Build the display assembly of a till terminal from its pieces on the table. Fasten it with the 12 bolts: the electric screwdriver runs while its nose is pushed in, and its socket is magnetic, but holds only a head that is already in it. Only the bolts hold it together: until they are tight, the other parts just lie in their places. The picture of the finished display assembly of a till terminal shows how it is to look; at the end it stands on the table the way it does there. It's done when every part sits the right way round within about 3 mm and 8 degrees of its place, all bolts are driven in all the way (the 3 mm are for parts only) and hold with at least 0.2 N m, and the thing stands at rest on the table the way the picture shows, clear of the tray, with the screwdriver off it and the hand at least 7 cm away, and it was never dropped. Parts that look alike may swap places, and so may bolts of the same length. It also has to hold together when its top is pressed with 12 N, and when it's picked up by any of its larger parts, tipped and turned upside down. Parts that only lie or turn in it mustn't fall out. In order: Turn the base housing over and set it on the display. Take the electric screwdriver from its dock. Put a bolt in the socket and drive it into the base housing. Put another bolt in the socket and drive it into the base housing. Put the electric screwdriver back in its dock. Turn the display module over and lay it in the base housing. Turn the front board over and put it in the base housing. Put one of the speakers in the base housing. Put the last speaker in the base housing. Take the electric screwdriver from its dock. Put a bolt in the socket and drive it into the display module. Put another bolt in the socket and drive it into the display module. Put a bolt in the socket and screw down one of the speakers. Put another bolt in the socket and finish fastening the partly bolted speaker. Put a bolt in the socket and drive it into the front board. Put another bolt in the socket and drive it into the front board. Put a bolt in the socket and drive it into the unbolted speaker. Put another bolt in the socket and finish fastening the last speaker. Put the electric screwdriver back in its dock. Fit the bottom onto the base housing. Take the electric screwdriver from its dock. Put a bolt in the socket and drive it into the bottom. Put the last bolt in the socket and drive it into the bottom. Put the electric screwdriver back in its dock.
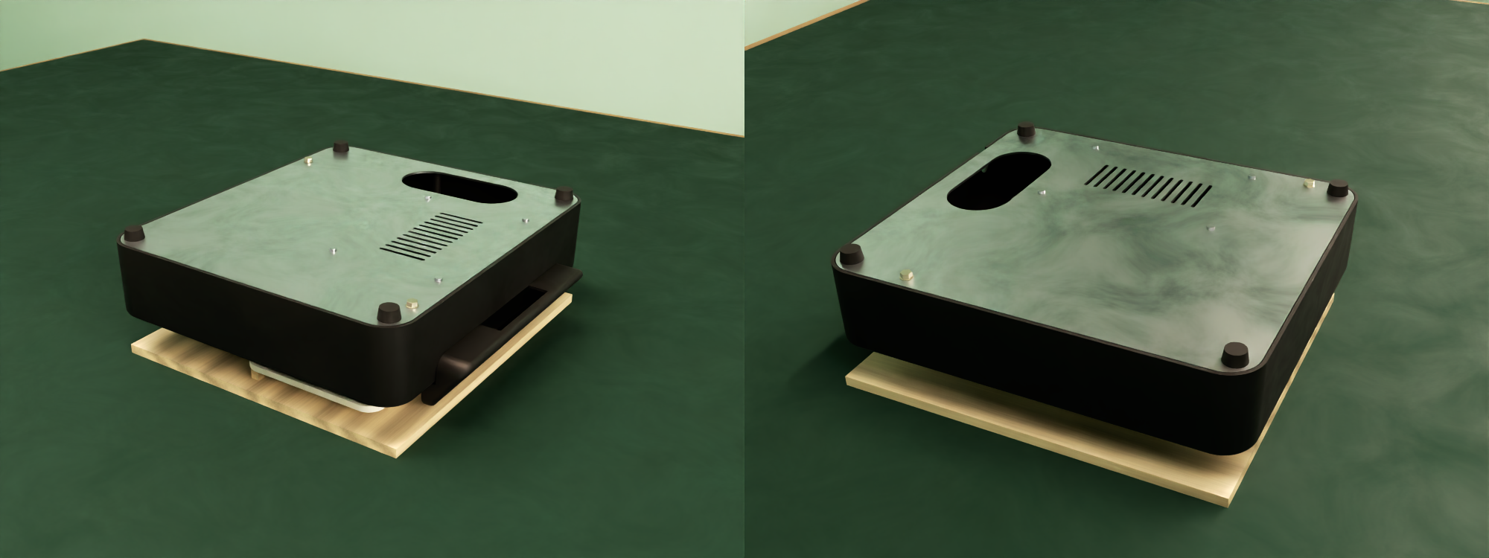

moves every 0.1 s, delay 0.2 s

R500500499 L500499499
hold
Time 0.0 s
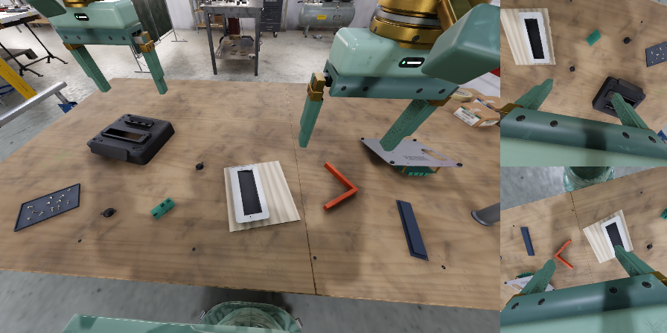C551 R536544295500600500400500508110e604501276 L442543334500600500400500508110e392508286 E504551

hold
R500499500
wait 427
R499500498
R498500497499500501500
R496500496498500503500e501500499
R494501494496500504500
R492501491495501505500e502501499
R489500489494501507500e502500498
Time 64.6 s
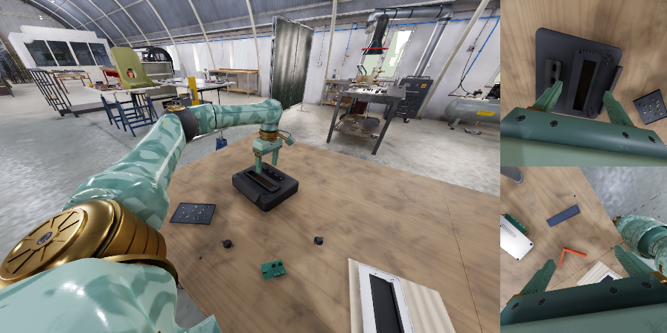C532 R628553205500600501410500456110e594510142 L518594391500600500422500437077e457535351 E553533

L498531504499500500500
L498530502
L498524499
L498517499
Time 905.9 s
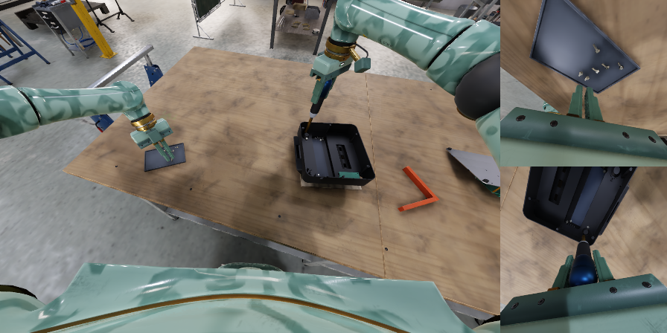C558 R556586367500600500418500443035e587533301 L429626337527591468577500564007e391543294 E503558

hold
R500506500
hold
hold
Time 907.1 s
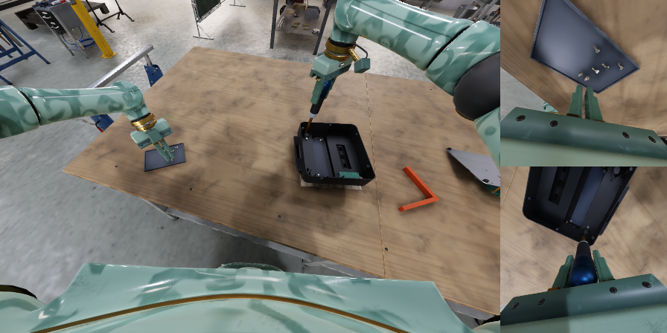C558 R556586367500600500418499443035e586533301 L429626337527591468577500564007e391543294 E503558

hold
hold
hold
hold
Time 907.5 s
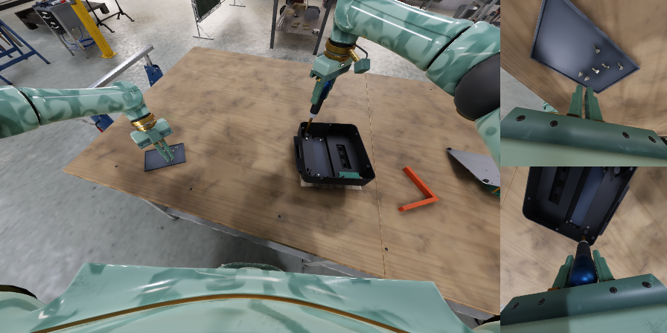C558 R556586367500600500418500443035e587533301 L429626337527591468577500564007e391543294 E503558

hold
R500506500
hold
hold
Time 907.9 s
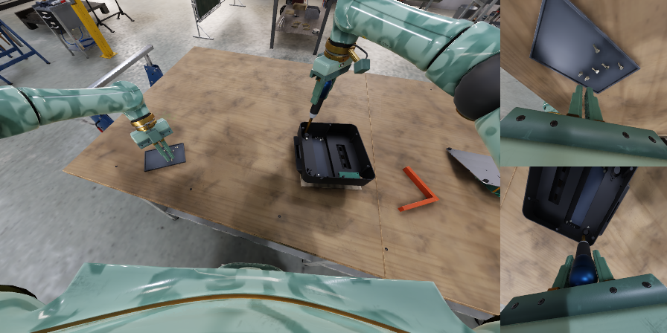C558 R556587367500600500418500443035e587533301 L429626337527591468577500564007e391543294 E503558

hold
hold
hold
hold
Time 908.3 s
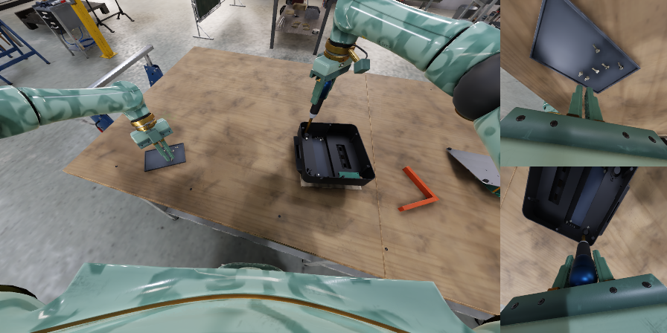C558 R556587367500600500418499442035e586533301 L429626337527591468577500564007e391543295 E503558

hold
hold
hold
hold
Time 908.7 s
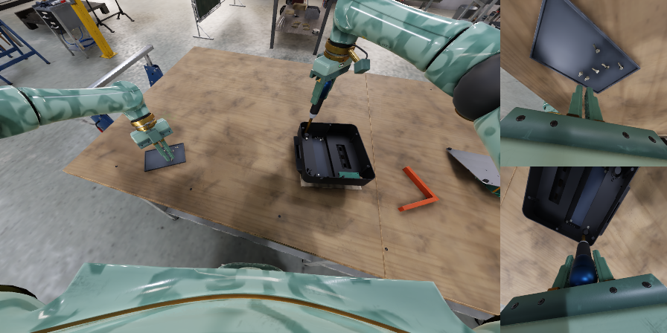C558 R556587367500600500418500442035e587533301 L429626337527591468577500564007e391543295 E503558

hold
L500502500
L501504501
L501506501
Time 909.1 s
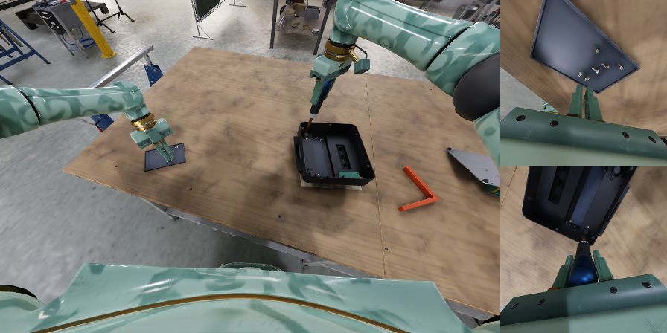C558 R556587367500600500418499443035e586533301 L429626337527591468577500564007e391543295 E503558

L501506501
L501506500
L501506500
L501506500
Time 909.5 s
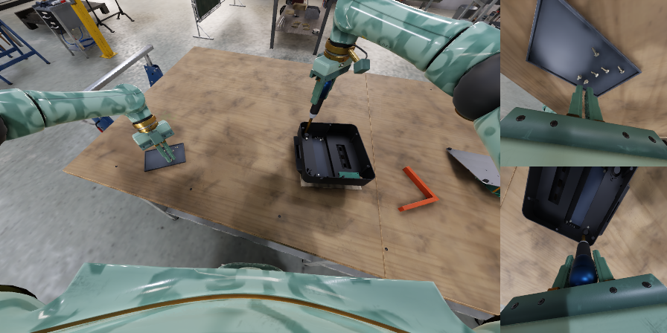C558 R556587367500600500418499443035e586533301 L429628337527591468577500564007e392544295 E503558

L501505501
L500503500
hold
hold
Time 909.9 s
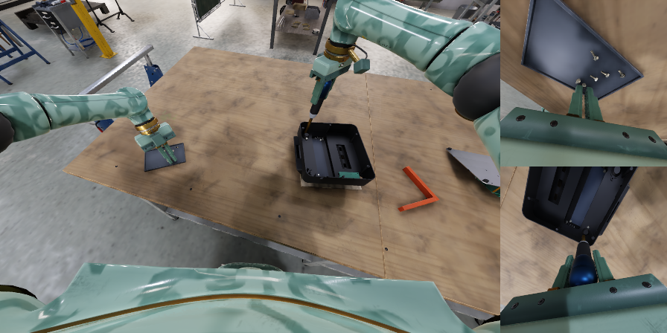C558 R556587367500600500418499443035e586533301 L429631337527591468577500564006e393546295 E503558

hold
hold
hold
hold
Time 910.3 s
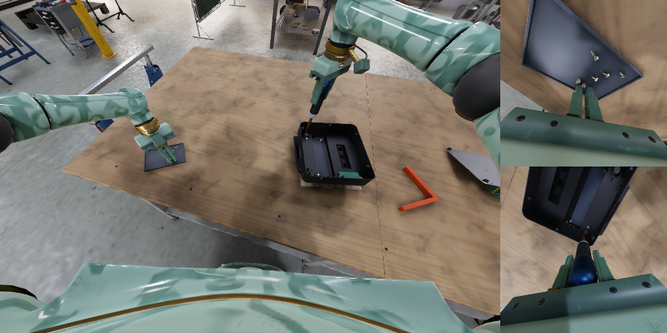C558 R556587367500600500418499443035e586533301 L429631337527591468577500564007e393546295 E503558

hold
L500501500500500500497
hold
L500501499500500500506
hold
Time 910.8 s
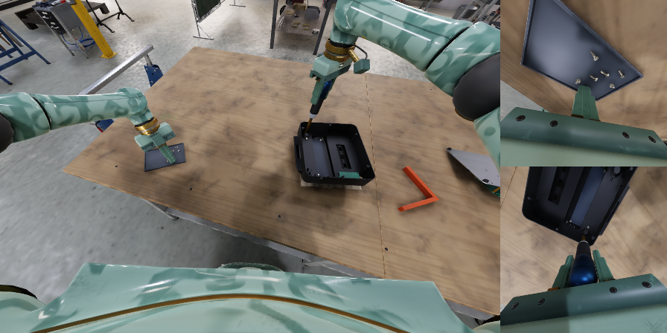C558 R556587367500600500418499443035e586533301 L429631337527591468577500564000e393546295 E503558

hold
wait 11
L500501500499500501495
hold
L500501500500500500500
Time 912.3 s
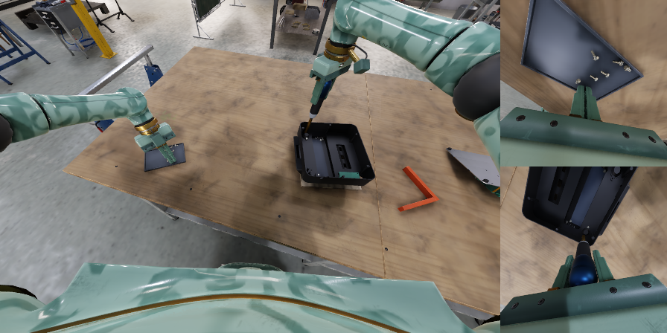C558 R556587367500600500418499443035e586533301 L429631337527591468576500564002e393546295 E503558

R500506499
hold
hold
R500506500
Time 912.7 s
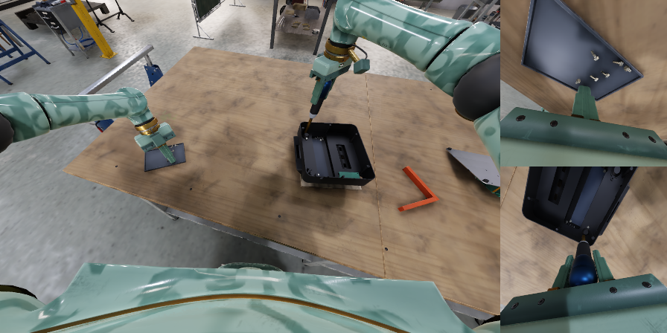C558 R556587367500600500418500443035e587533301 L429631337527591468576500564000e393546295 E503558

hold
hold
hold
hold
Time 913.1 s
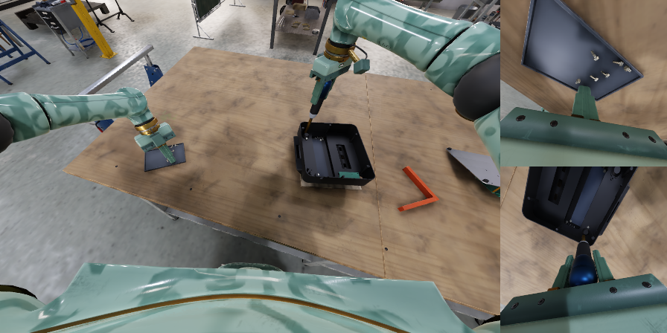C558 R556587367500600500418500443035e587533301 L429631337527591468576500564000e393546295 E503558

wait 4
L500501500500500500514
L500501500500500500509
hold
hold
hold
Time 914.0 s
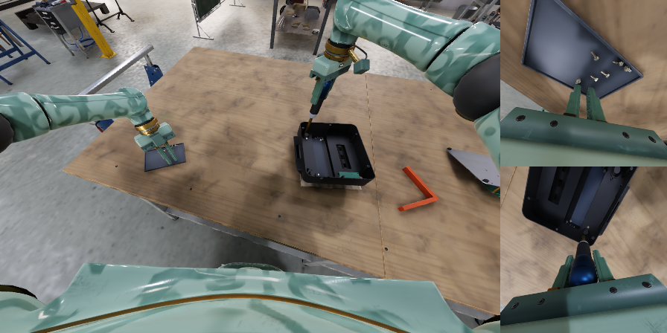C558 R556587367500600500418500443035e587533301 L429631337527591468576500565008e393546295 E503558

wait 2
L500499499
L500497499
L500493500e501494500
L499490501
L499490501
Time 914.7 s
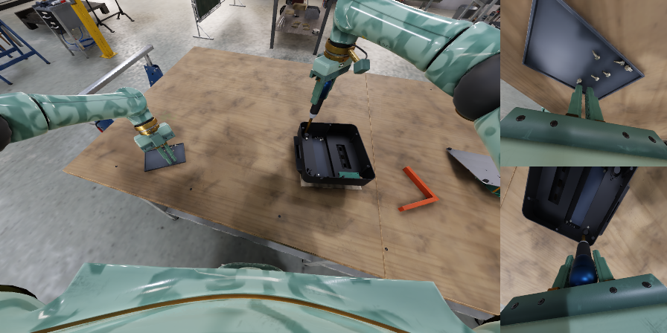C558 R556587367500600500418500443035e587533301 L429630337527591468576500564008e392545295 E503558

L500494500
L501496500
hold
hold
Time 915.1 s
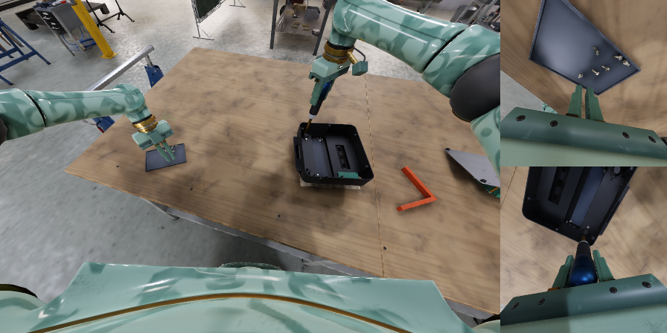C558 R556588367500600500418500443035e586534301 L429628338527591468576500564008e392544295 E503558

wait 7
L500500501
hold
L500500500
hold
hold
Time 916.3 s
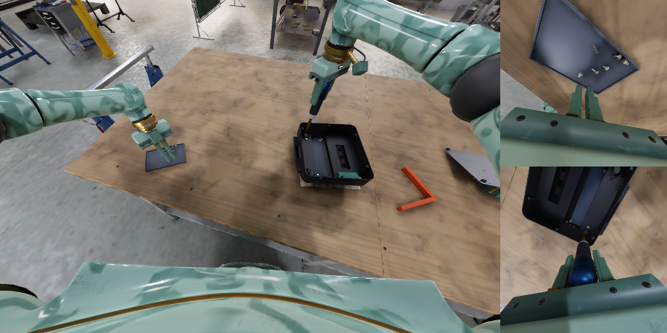C558 R556588367500600500418500443035e586534301 L429627337527591468576500564008e392544295 E503558

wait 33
L500499500
L500495500
L500489500
L500478501501500502500
L499466503503500504500
L496457505507500506500e489471491
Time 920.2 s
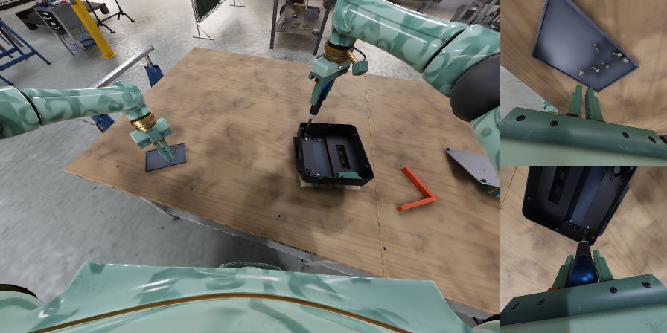C558 R556588367500600500418500443035e586534301 L429625337527591468577500564008e391543294 E503558

L492453506510500508500
L490451505512500510500
L489451505512500511500
L490455506512500511500
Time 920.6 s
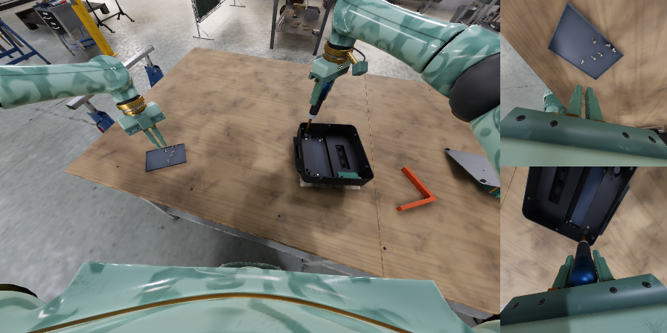C558 R556588368500600500418500443035e586534301 L427608339519596477576500565008e386532290 E503558

L491461506510500510500e496477490
L494473503507500507500
L497483501504501504500
L499493500502500502500
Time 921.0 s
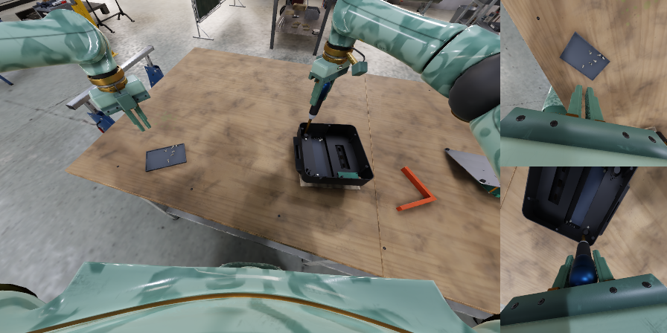C558 R556589368500600500418500443035e586534302 L422590342504600495576500565008e382522284 E503558

L500498501500500501500
hold
hold
hold
